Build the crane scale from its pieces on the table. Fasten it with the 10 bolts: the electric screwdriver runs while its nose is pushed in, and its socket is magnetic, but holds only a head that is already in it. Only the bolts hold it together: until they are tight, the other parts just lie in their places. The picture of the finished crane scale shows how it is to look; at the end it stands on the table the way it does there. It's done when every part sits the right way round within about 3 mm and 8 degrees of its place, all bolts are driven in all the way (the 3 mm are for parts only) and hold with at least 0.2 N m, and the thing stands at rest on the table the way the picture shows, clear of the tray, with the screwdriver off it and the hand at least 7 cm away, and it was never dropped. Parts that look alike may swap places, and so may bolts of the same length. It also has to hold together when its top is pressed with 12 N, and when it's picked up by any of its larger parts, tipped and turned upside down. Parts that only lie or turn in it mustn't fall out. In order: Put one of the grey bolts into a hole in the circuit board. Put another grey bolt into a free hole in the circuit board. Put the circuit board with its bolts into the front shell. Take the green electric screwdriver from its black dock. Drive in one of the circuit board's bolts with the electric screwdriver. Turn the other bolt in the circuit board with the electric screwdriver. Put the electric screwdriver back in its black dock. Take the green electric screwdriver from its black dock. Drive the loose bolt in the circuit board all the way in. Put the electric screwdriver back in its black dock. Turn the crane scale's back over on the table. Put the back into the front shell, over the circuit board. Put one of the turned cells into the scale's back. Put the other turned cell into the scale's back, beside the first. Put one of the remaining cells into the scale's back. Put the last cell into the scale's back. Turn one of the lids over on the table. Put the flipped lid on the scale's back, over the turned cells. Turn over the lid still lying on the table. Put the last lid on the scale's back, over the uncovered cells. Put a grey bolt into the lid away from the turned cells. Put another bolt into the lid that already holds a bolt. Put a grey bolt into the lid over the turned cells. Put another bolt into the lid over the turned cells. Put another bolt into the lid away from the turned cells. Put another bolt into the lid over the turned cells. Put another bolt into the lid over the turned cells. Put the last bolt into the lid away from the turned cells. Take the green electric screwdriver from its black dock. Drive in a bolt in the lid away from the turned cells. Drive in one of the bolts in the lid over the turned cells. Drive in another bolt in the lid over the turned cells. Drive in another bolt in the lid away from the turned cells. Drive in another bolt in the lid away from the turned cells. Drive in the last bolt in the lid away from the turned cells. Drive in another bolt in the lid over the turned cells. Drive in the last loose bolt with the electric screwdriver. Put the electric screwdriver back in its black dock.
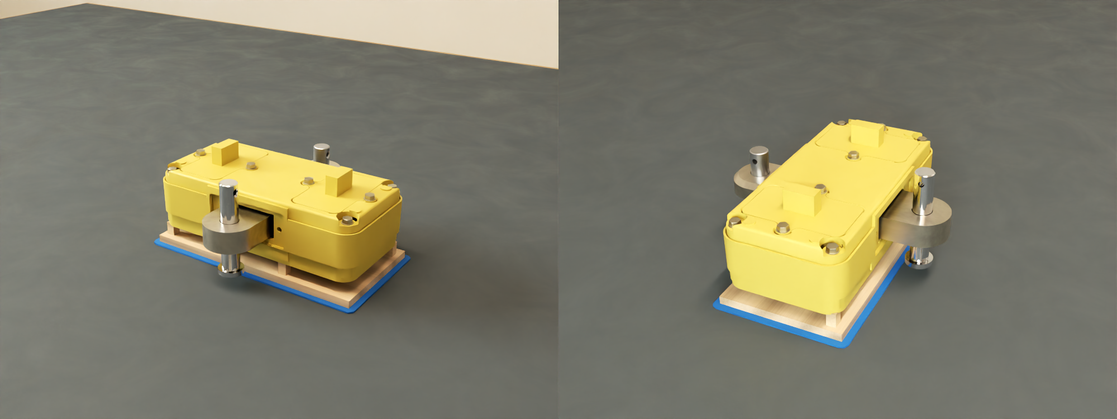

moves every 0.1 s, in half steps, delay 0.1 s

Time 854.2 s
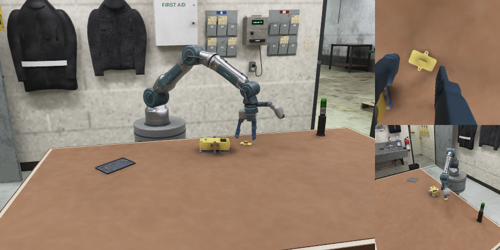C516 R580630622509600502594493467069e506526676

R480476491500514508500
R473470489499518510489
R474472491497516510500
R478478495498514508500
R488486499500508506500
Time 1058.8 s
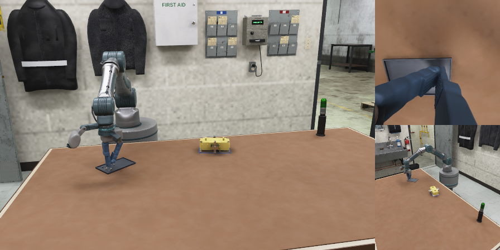C516 R414632550500600501414501450000e407530638

hold
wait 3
R496490502500496500500
R492484502500488500514
R480478505498474500510
R470476508500458500517
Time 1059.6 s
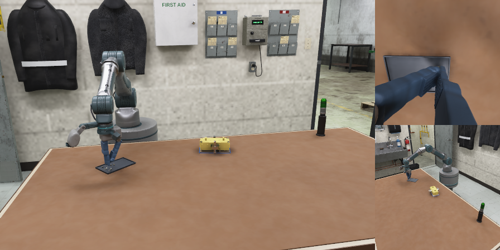C516 R413630550500600501417501444000e407529638

R461476510500446500500
R459482510500444500500
R468488508500454500500
R480490507500470500500
R490494503500486500500
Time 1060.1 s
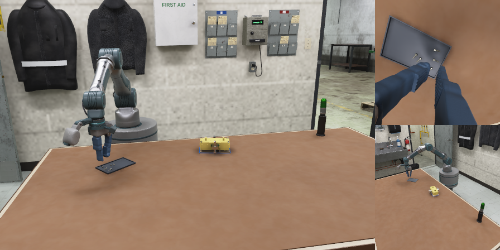C516 R404626551500600501448501414017e402526640

hold
hold
hold
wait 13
R502498502498500500500
R508502500494500504500
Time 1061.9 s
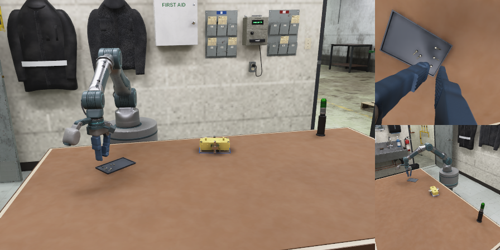C516 R404626551500600501451501413017e402526641

R516510495486500507500
R529518487475500515500
R535524484471500517500
R533526486473500515500
R522526491480500509500
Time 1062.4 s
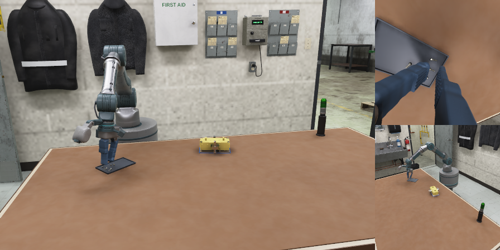C516 R410630548490598483452481414017e407523644

R512518497
R504508500496500502500
hold
hold
hold
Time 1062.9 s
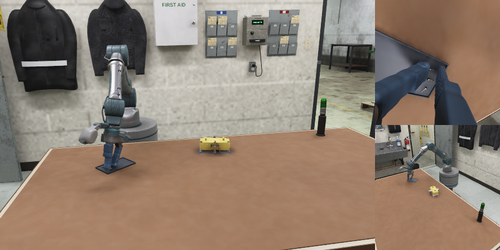C516 R412634547487596477453473416017e410523644

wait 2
R500500502
R500504502
R500506502
R500506502
R500504502
R500502500
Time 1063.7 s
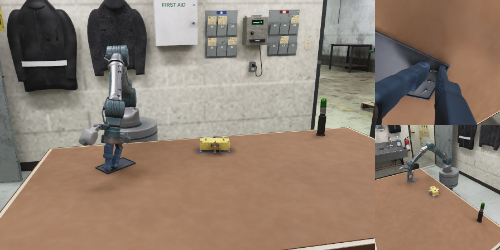C516 R413636547487596477453473416017e410523644

R498500500
R498502502
hold
R500496502
R498496502
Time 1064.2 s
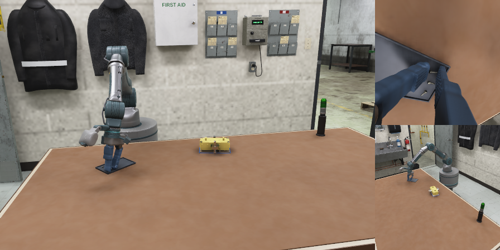C516 R413637547487596477453473416017e410524643

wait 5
R500498504500500500497
hold
R500498502498500500500
R498498502494500504500
R498498502490500505500
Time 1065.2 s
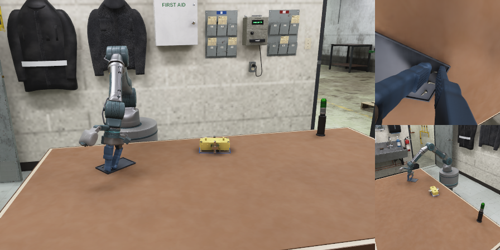C516 R412637547487596476453472416014e410524643

R500498502490500505500
R502500502492500506500
hold
R500500502
hold
